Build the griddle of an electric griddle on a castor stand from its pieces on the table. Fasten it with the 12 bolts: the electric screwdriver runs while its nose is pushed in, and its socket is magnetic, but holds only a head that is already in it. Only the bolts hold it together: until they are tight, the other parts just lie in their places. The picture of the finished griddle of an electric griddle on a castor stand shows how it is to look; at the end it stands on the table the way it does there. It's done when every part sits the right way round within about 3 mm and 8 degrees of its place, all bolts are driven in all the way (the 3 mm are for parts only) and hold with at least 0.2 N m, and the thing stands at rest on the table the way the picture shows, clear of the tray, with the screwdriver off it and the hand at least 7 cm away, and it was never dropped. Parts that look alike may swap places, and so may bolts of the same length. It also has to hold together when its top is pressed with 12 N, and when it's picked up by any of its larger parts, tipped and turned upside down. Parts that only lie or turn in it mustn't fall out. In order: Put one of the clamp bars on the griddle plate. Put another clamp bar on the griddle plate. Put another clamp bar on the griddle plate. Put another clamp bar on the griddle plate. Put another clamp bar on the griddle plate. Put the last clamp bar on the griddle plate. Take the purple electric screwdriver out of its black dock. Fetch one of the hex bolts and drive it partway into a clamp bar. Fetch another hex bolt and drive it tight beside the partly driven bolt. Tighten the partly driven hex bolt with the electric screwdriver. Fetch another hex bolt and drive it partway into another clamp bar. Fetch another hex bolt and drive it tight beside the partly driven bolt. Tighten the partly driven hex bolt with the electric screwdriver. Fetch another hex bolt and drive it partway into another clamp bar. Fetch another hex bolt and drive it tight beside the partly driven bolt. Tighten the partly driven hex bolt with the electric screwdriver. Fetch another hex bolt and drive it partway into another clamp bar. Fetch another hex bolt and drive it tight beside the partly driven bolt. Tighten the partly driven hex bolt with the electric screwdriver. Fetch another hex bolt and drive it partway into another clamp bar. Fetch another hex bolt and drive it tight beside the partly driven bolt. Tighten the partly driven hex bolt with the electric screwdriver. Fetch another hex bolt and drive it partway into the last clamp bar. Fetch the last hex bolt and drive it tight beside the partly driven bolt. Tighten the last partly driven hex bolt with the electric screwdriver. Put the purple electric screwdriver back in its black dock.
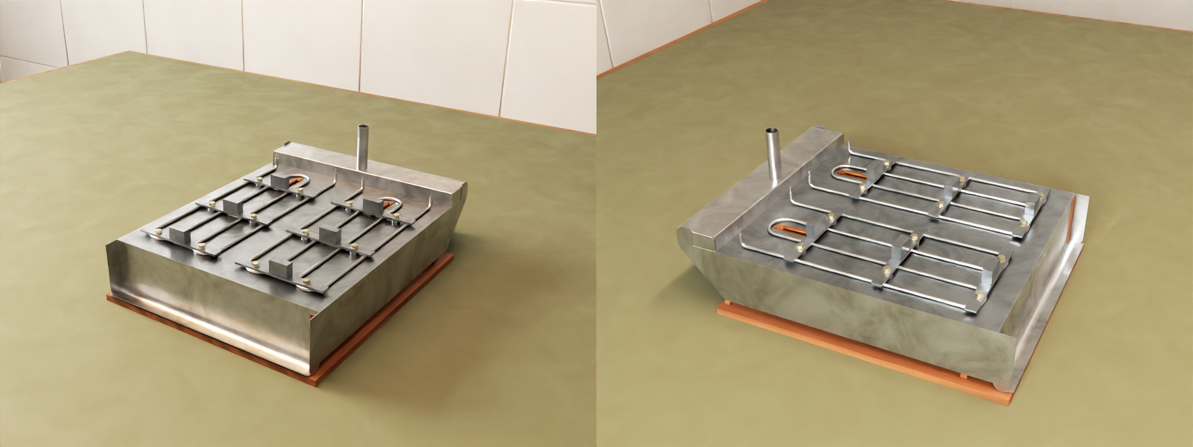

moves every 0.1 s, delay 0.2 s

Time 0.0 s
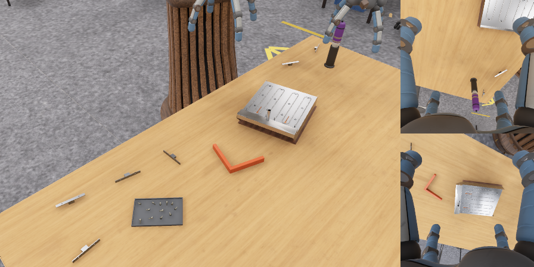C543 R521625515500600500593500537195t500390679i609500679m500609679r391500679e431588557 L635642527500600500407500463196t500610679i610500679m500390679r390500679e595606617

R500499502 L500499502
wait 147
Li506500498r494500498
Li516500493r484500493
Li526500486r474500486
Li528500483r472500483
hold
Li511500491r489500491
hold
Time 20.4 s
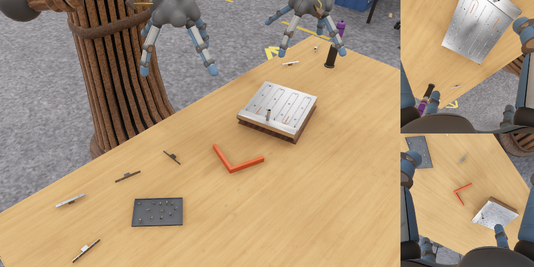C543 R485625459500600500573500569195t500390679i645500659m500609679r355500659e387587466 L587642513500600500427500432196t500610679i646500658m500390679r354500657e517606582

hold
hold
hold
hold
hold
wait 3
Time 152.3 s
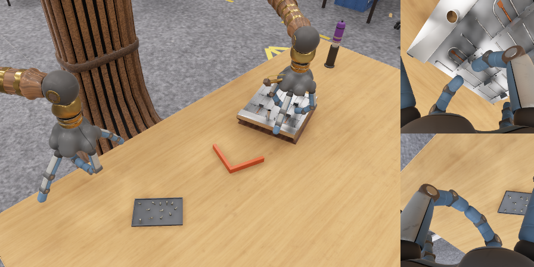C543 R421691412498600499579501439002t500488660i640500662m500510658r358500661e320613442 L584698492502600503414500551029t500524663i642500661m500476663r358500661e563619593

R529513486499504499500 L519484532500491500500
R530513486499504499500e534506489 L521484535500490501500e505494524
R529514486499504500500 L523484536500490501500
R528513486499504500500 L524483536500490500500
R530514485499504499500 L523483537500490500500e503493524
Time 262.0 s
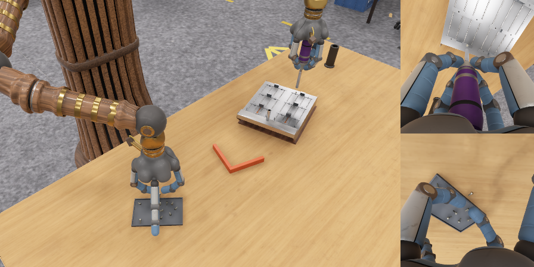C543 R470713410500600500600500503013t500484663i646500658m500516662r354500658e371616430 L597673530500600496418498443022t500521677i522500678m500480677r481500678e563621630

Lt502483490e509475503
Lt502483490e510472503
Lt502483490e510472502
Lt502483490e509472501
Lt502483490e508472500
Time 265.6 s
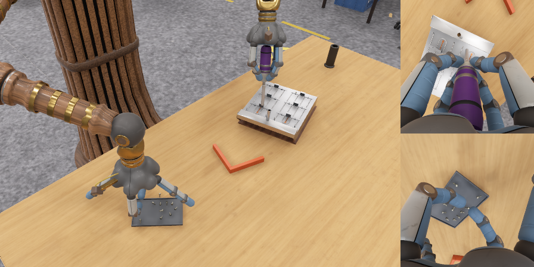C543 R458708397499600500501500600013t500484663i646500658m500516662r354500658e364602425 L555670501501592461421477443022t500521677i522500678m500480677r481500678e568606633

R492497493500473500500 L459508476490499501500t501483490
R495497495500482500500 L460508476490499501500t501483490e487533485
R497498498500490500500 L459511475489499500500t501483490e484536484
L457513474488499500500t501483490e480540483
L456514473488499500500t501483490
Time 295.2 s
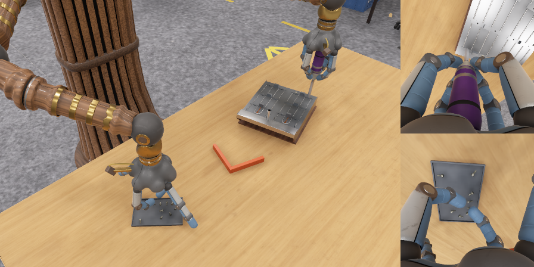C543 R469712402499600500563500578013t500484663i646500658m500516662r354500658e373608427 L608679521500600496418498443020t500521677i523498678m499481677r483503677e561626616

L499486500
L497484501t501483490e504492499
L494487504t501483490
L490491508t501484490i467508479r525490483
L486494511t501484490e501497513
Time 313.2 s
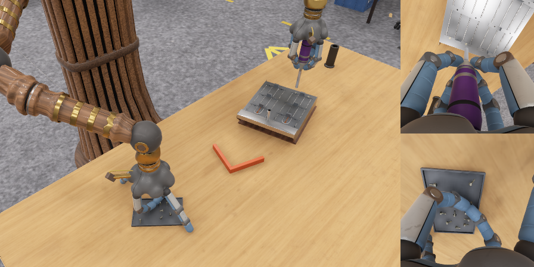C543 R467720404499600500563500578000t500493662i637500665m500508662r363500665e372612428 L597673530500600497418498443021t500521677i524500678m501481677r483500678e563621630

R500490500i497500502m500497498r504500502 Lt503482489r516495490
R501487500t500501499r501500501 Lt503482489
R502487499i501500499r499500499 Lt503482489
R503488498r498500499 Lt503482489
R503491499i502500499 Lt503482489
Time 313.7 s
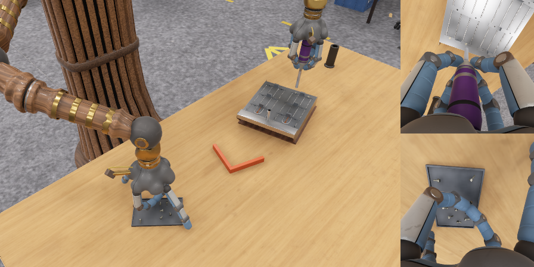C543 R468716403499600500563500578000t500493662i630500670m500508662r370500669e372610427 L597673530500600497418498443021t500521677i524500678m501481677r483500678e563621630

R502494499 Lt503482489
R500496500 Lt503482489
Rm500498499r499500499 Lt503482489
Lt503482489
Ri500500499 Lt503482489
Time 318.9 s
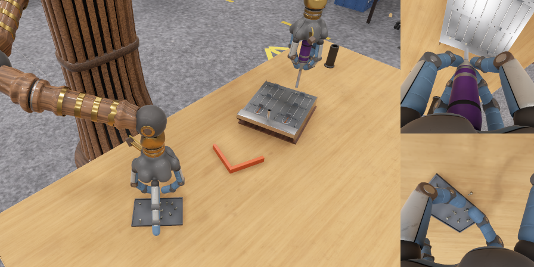C543 R470713410500600500600500504012t500484663i645500659m500516662r354500657e371615429 L597673530500600497418498443021t500521677i524500678m501481677r483500678e563621630

Lt503482489
Lt503482489
Lt503482489
Lt503482489
Lt503482489
Lt503482489
Lt503482489
Lt503482489r515496491
Lt503482489
Lt503482489
Lt503482489e505488500
Lt503482489e509477503
Lt503482489e511472504
Lt503482489e510472503
Lt503482489e509472502
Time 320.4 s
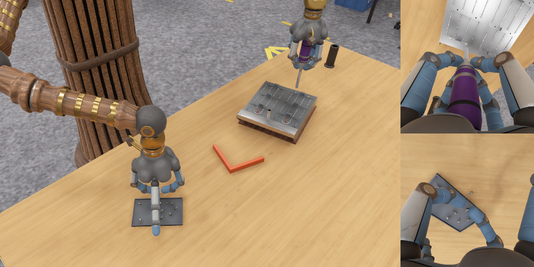C543 R470713410500600500600500504012t500484663i645500659m500516662r354500657e371615429 L597673530500600498418499443021t500521677i524500678m501481677r483500678e565616631

Lt503482489e508471500
Lt503482489e507472499
Lt503482489e507471498
Lt503482489e506471497
Lt503482489e505476496
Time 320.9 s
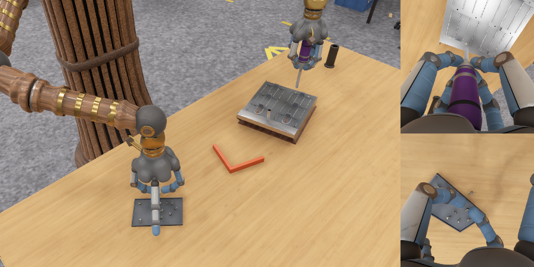C543 R470713410500600500600500504012t500484663i645500659m500516662r354500657e371615429 L597673530500600498418499443021t500521677i524500678m501481677r483500678e569600633

Lt503482489
Lt503482489
Lt503482489
Lt503482489
Lt503482489
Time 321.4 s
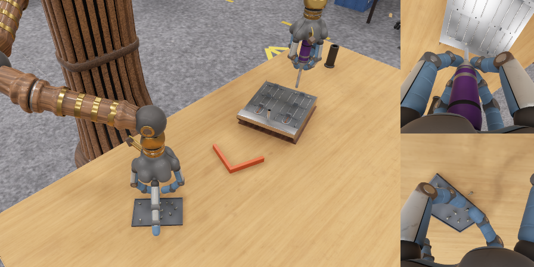C543 R470713410500600500600500504012t500484663i645500659m500516662r354500657e371615429 L597673530500600498418498443021t500521677i524500678m501481677r483500678e571591633

Lt503482489
Lt503482489
Lt503481489
Lt503481489
Lt503481489
Lt503481488
R498499499500496500500 L498495499t503481488m503522486
R496498497500490500500 L496492497499500499500t503481488
R493497494500481500500 L489490493497499499500t503481488
R490496491499472500500e499489497 L480490488495499500500t503481488e500501499
R488495489499466500500 L470492482493499500500t503481488
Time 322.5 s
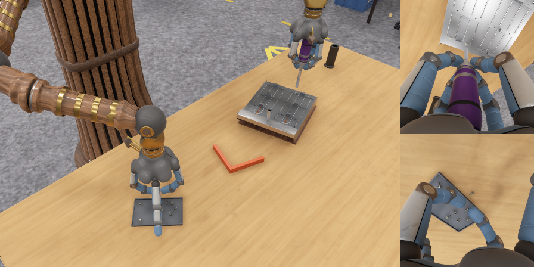C543 R470713410500600500599500511012t500484663i645500659m500516662r354500657e370614429 L597672530500600497418498443021t500521677i524500678m501481677r483500678e571590633

R488495488500463500500 L463494477491499499500t503481488e499510499
R488496488501462500500e498489496 L460496476490498500500t503481488
R489494487500462500500 L460496476490498500500t503481488
R489494488500464500500 L459497475490499500500t503481488e497517496
R489495490500465500500 L458500474489499500500t503481488
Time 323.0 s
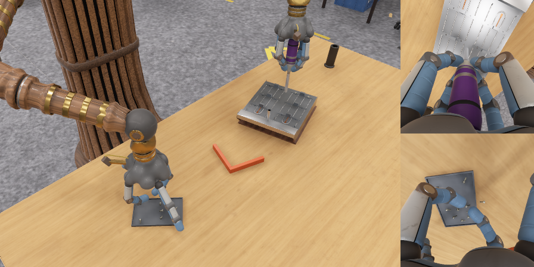C543 R464711404499600500573500569013t500484663i645500659m500516662r354500657e367608427 L581669519501599483419491442021t500521677i524500678m501481677r483500678e571594635

R489495490500464500500e497490498 L458502474489498500500t503481488e497521492
R488495490500463500500 L459502474489498501500t503481488
R488494489500462500500 L459502474489499501500t503481488e495523489
R488495490500462500500 L458504476490499500500t503481488
R489495490500465500500e498492498 L458505476490499500500t503481488e493527487
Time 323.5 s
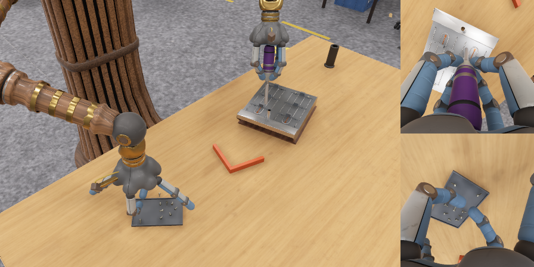C543 R458709398499600500511500599013t500484663i645500659m500516662r354500657e364602425 L558670504502594465421480442021t500521677i524500678m501481677r483500678e569604633

R491495491500468499500 L459506476489499500500t503481488
R493495493500476500500 L460508476489499500500t503481488e488532485
R495497496500485500500 L459510475489499501500t503481488e486533483
R498498499500492500500 L457512474489499501500t503481488
L457513473489498500500t503481488e479541481
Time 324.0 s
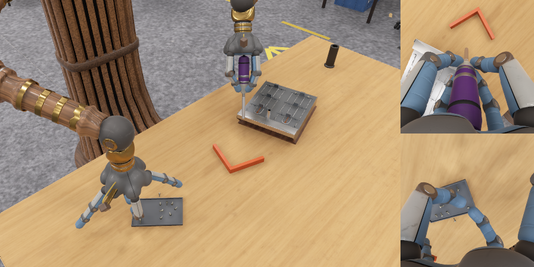C543 R453707392499600500450499587013t500484663i645500659m500516662r354500657e361598425 L536673489503585447423468445021t500521677i524500678m501481677r483500678e564620626

L457514474489498500500t503481488e477539482
R499499501 L459514475489499500500t503481488
L460515476489499500500t503481488e471540485
L460516476489499500500t503481488
L460517476489499501500t503481489r515497492e466538486
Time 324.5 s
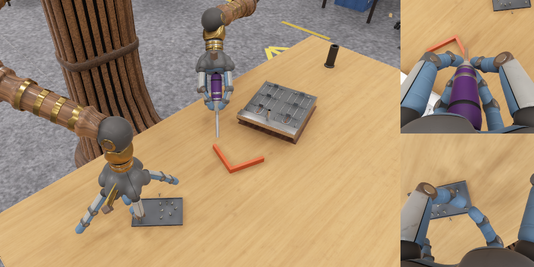C543 R453706392499600500444499583013t500484663i645500659m500516662r354500657e361597425 L513681473503573432425457450021t500521677i524500678m501481677r483500678e552641616

L461519476490499501500t503481489
L463520477490499500500t503481488e462533489
L465520479490499500500t503481488
L465520480491499500500t503481488e460528492
L466519481491499500500t503481488
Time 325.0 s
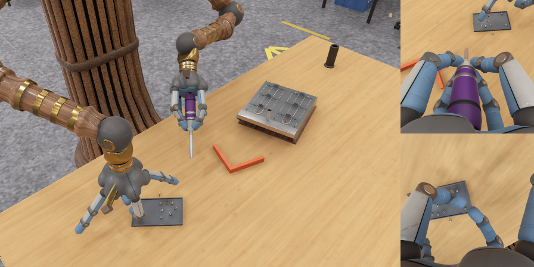C543 R452706392499600500445499583013t500484663i645500659m500516662r354500657e361598425 L491690459504559419427447458021t500521677i523500678m501481677r483500678e533661609

L468520482491500500500t503481488
R500499501 L470521483492500501500t503481488
L476520488494499501500t503482488e452523500
L484517493496499500500t503482488e454520504
L493511497497500499500t503482488e468512504
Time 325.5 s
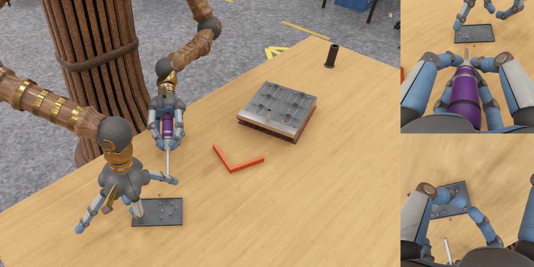C543 R452707392499600500445499583013t500484663i645500659m500516662r354500657e361597425 L473701447504545411428440466020t500521677i523500678m501481677r483500678e509676606

L498505500t503482489
L501502502500500500500t503481489e493503500
Lt503482489
Lt503482489
Lt503481488
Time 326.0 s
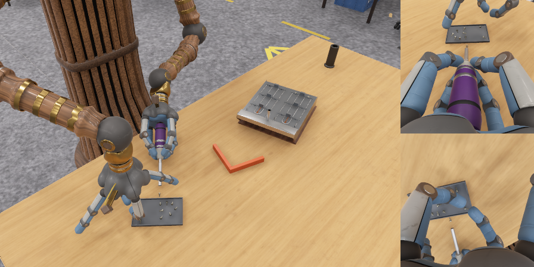C543 R452707392499600500445499583013t500484663i645500659m500516662r354500657e361598425 L469707444504541409428438469021t500521677i523500678m501481677r483500678e495682609

Lt503481488
Lt503481488
Lt503482489
Lt503482489i463504474
Lt503481488r515498491
Lt503481488
Lt503482488
Lt503482489
Lt503482489
Lt503482489
Lt503482489
Lt503482489
Lt503482489
Lt503482489
Lt503482489
Lt503482489
Lt503482489
Lt503482489
Lt503482489
Lt503482489
Lt503482489
L500499501501501498500t503482489
L499499500501502495500t503482489e497500497
L499500499500504490500t503482489e491502497
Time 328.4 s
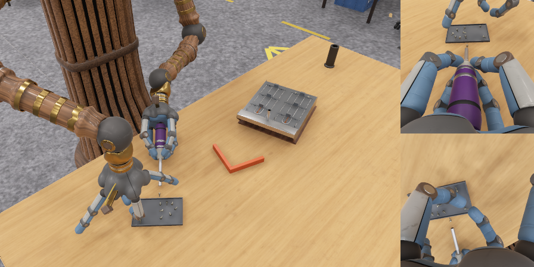C543 R452707392499600500445499583013t500484663i645500659m500516662r354500657e361598425 L469707444504541409427439469021t500521677i523500678m501481677r483500678e495682609

L499500498501506486500t503482489e489503497
L499501497501507483500t503482489e487503496
L498501497501507482500t503482489e490502496
L499501497501506486500t503482489
L500501498501504492500t503482489
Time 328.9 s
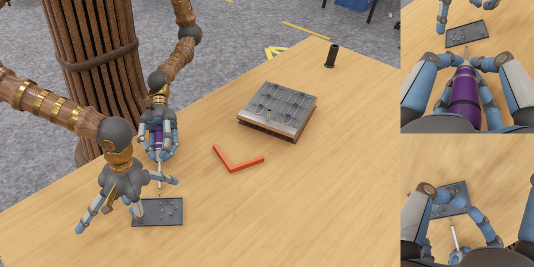C543 R452706392499600500445499583013t500484663i645500659m500516662r354500657e361598425 L468708442505542409412458476021t500521677i523500678m501481677r483500678e490683608

L501501498500502496500t503482489
L500500499t503482489i463504473
L500499499t503482489
L500499499t503482489
L499500499t503482489
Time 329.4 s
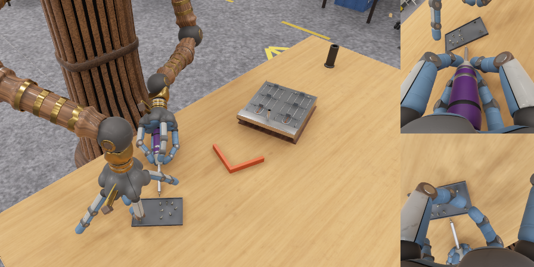C543 R453707392499600500445499583013t500484663i645500659m500516662r354500657e361598425 L468709440505541409407469481021t500521677i523500678m501481677r483500678e491683605

L500499498t503482489
L501498498t503482489
L500498498t503482489
L500499499t503482489
L500499499t503482489
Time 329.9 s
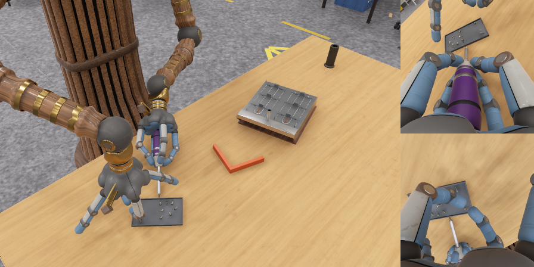C543 R452707392499600500445499583013t500484663i645500659m500516662r354500657e361598425 L468709438505541409407469481021t500521677i523500678m501481677r483500678e490683604

L500498499t503482489
L500498499t503482489
L500499500t503482489
L500499500t503482489
Lt503482489
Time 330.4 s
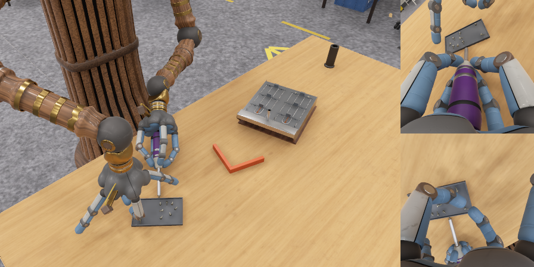C543 R452707392499600500445499583013t500484663i645500659m500516662r354500657e361598425 L468709436505541409407469481020t500521677i523500678m501481677r483500678e490683602

Lt503482489
L501498500501502497500t503482489
L501498500502505491500t503482489
L501499500501503494500t503482489
L501499500500497505500t503482489
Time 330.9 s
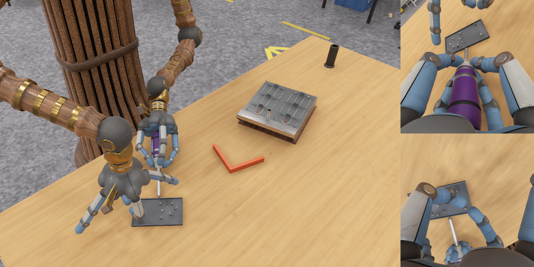C543 R452706392499600500445499583013t500484663i645500659m500516662r354500657e361598425 L468709436505542409405473483020t500521677i523500678m501481677r483500678e491682601

L500500501499494512500t503482489
L500500501499493514500t503482489
L500500501499496507500t503482489
L501500501500502495500t503482489
L501499502501504492500t503482489e517495495
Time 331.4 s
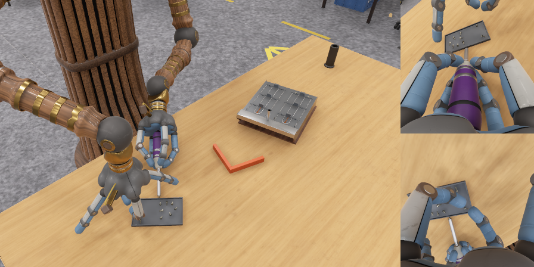C543 R452706392499600500445499583013t500484663i645500659m500516662r354500657e361598425 L468709436505541409411461477020t500521677i523500678m501481677r483500678e486683602

L501498503t503482489
L500497504500501499500t503482489
L499495506t503482489
L499493509t503482489
L499493511t503482489
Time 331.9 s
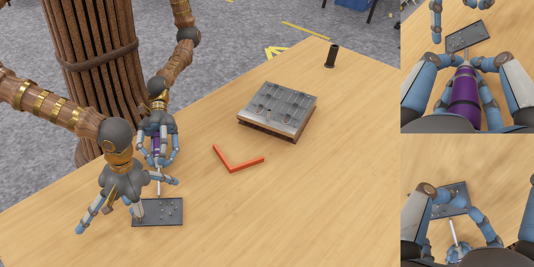C543 R453707391499600500445499583013t500484663i645500659m500516662r354500657e361598425 L468709437505541409407468481020t500521677i523500678m501481677r483500678e489683602

L500495511t503482489r515499492
L500496511t503482489
L501497509t503482489
L500497506t503482489
L499498504t503482489
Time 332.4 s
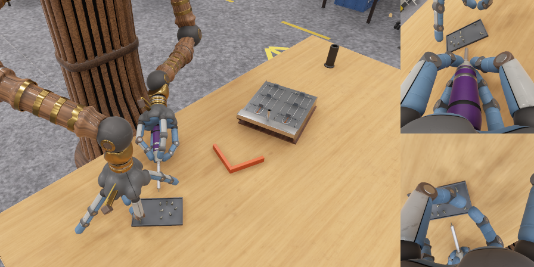C543 R452707392499600500445499583013t500484663i645500659m500516662r354500657e361598425 L468706442505541409407468481020t500521677i523500678m501481677r483500678e490683607

Lt503482489
Lt503482489
Lt503482489
Lt503482489
Lt503482489
Lt503482489
Lt503482489
Lt503482489
